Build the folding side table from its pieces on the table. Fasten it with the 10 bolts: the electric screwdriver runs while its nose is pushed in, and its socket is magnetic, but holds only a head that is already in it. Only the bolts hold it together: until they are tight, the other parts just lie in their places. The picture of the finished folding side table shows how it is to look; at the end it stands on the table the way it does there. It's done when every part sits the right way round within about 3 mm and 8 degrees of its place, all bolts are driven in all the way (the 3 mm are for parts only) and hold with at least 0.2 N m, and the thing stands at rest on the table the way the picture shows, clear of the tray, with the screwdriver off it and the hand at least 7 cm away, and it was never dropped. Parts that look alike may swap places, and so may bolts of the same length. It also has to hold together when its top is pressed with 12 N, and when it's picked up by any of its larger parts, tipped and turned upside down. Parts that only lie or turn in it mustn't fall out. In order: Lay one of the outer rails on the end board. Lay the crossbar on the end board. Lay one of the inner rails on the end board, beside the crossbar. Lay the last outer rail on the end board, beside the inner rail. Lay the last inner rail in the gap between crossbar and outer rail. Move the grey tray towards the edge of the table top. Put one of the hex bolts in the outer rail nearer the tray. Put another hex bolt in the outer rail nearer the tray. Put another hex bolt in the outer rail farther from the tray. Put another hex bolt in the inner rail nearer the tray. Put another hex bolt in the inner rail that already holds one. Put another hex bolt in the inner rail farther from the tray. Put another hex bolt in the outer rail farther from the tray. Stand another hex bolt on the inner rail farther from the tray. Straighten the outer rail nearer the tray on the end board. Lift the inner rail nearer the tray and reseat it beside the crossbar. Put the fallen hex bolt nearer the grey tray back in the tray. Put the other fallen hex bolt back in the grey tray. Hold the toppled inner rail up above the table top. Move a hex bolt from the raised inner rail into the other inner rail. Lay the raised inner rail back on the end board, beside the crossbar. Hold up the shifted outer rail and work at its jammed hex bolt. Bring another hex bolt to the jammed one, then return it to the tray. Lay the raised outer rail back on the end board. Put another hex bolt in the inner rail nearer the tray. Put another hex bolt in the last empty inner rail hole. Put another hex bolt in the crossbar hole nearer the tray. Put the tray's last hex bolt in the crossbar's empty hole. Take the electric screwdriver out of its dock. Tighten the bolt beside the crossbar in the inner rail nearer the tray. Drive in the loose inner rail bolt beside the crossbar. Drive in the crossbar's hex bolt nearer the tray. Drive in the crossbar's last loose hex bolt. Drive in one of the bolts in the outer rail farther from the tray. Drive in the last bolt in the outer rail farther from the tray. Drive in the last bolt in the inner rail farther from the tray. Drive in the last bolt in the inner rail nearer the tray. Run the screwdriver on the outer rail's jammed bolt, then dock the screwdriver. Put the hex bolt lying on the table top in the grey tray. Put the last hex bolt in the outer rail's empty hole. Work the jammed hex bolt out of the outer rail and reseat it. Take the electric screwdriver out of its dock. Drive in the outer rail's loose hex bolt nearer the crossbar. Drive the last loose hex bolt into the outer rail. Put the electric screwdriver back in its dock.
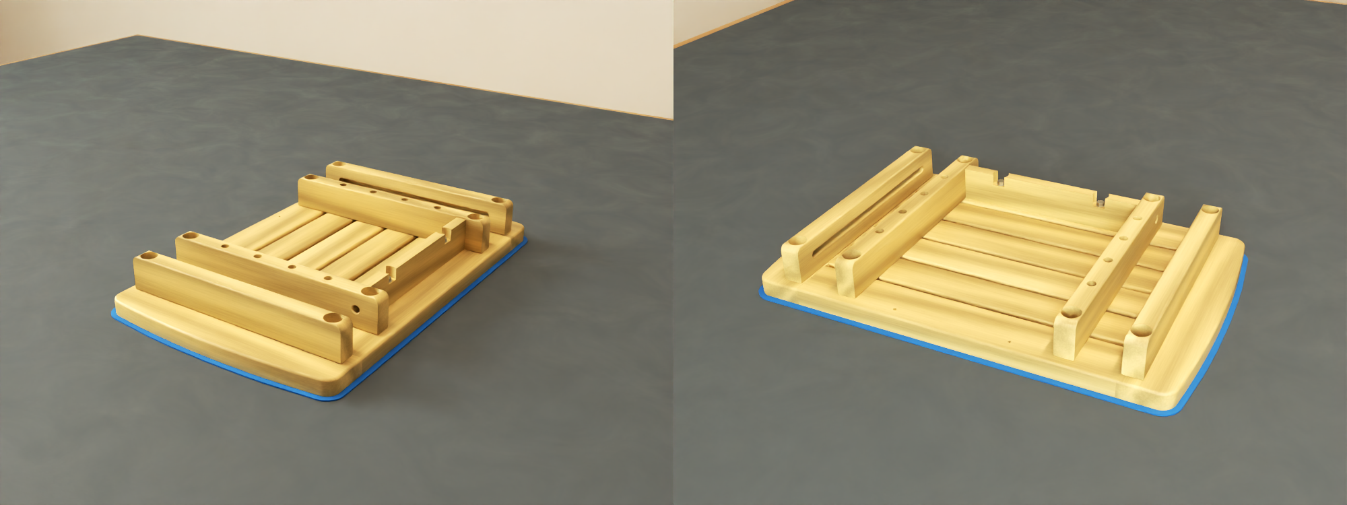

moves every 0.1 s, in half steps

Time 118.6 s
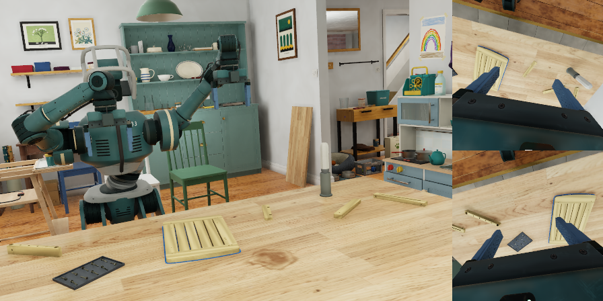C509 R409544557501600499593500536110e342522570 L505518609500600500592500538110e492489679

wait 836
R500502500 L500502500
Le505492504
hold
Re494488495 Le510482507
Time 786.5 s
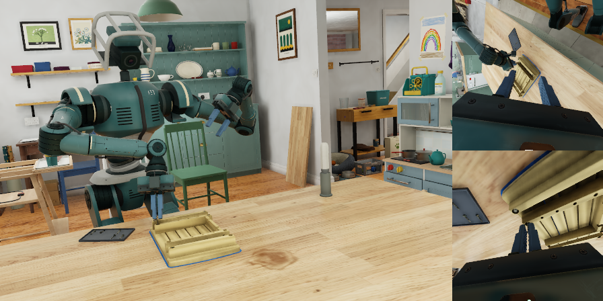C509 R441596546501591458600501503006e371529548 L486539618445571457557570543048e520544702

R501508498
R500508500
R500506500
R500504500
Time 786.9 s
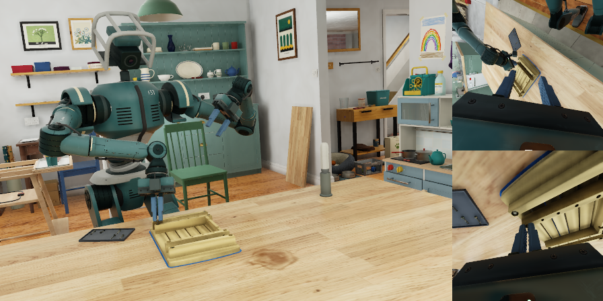C509 R441597546501591458600501503006e371530548 L486539618445571457557570543048e520544702

hold
R499502502
hold
hold
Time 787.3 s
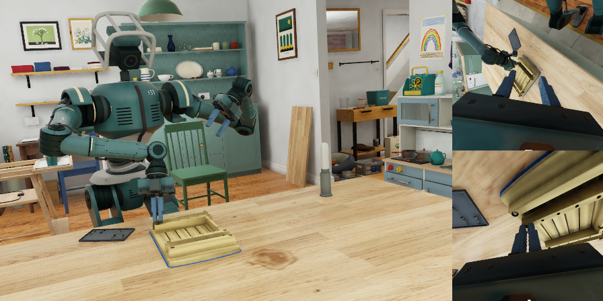C509 R441597546501591458600501503006e371530548 L486539618445571457557570543048e519544702

hold
R501500498
R501502498
hold
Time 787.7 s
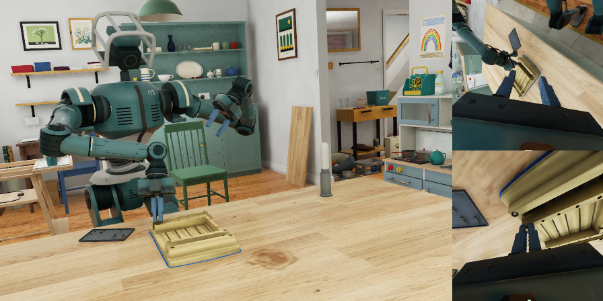C509 R441598546501591458600501503006e371530548 L486539618445571457557570543048e519544702

R500504500
R500504500
hold
hold
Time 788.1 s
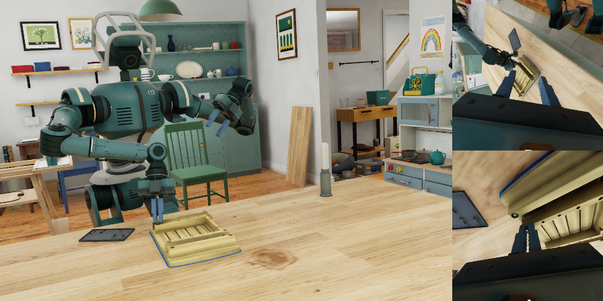C509 R441598546501591458600501503006e371531548 L486539618445571457557570543048e520544702

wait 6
R500500500500500500514
R500500500500500500504
hold
hold
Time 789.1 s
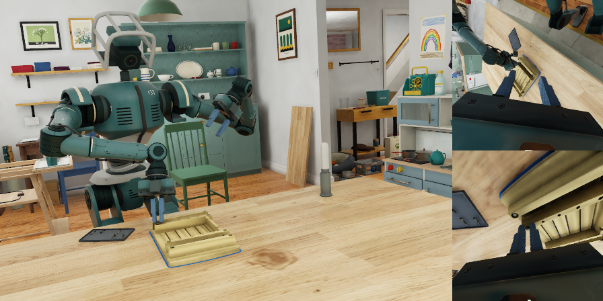C509 R441598546501591458600501503010e371531548 L486539618445571457557570543048e520544702

hold
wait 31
R500498500
R500488500
R499476502502500501500
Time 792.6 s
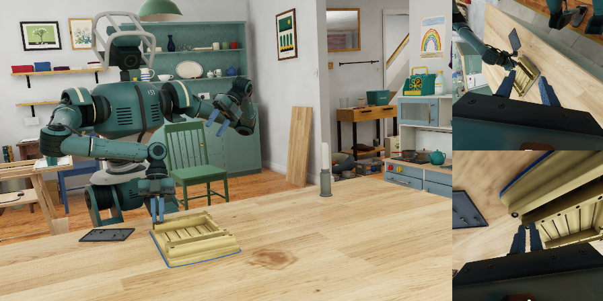C509 R441597546501591458600501503010e371530548 L486539618445571457557570543048e519544702

R498460503510502497500
R491450506519504495500
R471456505532504491500
R452468507543506490500
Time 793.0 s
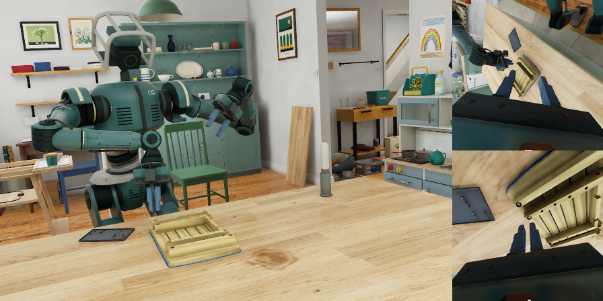C509 R438588547503596471600497501010e364526546 L486539618445571457557570543048e519544702

R442480506550508490500
R438492508553508490500
R437500507553508490500
R436504509552508492500
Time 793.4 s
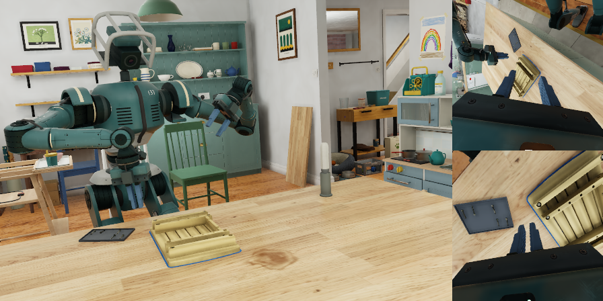C509 R425586548510599508599491493010e345526547 L486539618444571457557570543048e519544702

R436510512553506493500
R437512510553506493500
R437514507552508494500
R437516507554506496500
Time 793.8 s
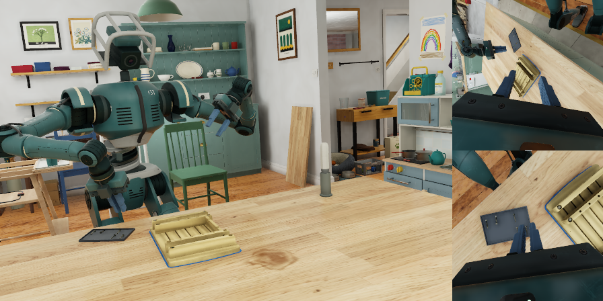C509 R411588550516588544598491483010e333528551 L486539618445571457557570543048e519544702

R438520508555506497500
R440522507554504498500
R442524506548502499500
R446528504543502500500
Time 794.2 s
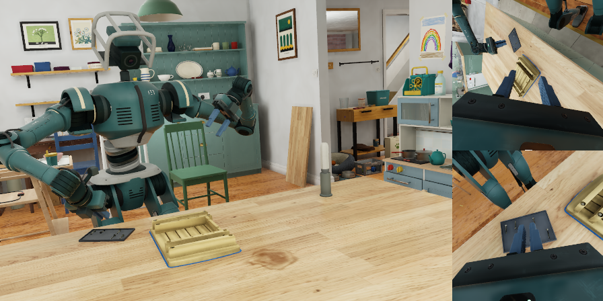C509 R398593551519564574597497478010e331534553 L486539618445571457557570543048e519544702

R455534503532502501500
R463536502520500500500
R477530500510500500500
R488522499
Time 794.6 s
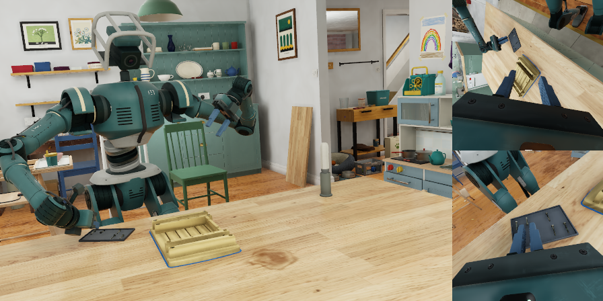C509 R390600552520551584597501476010e333539554 L486539618445571457557570543048e519544702

R497512498
hold
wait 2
R500500500
hold
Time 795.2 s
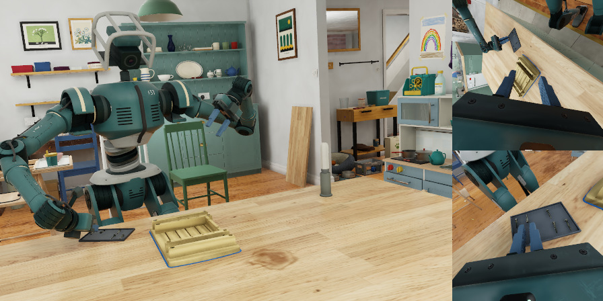C509 R389602551520551584597501476010e333540554 L486539618445571457557570543048e520544702

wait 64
R501502506
R503506520
R505510534
R508512539
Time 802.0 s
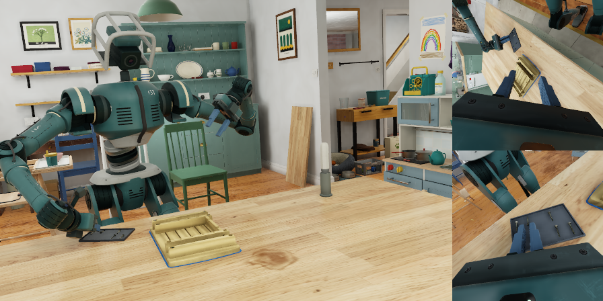C509 R390603555520551584597501476010e331540555 L486539618445571457557570543048e520544702

R509512537502502501500
R507514528
R505514516
R503512510
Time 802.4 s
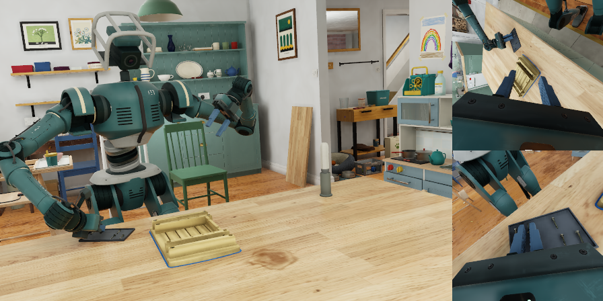C509 R391605561520550584597502476010e330541556 L486539618445571457557570543048e520544702

R500508503
R500506500
R500504500
hold
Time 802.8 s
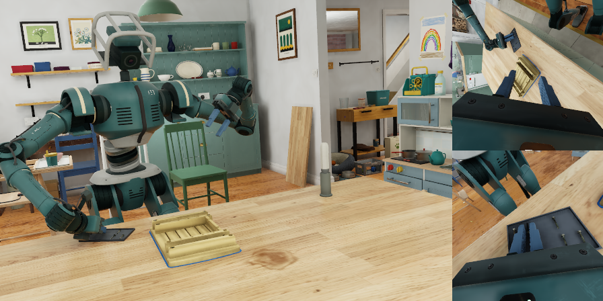C509 R392607562520550584597501476010e330542556 L486539618445571457557570543048e520544702

R498502499500500500490
Re501494496
hold
hold
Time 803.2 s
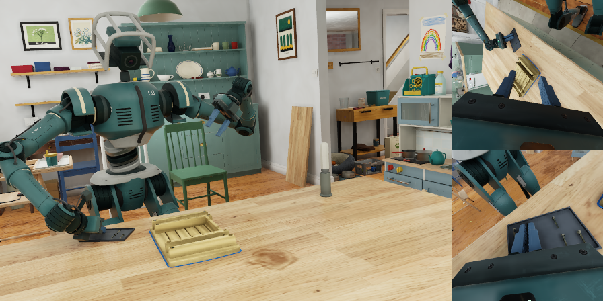C509 R392607562520550584597501476006e330541556 L486539618445571457557570543048e520545702

hold
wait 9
R499500502
R500486500
R504468498498500499500
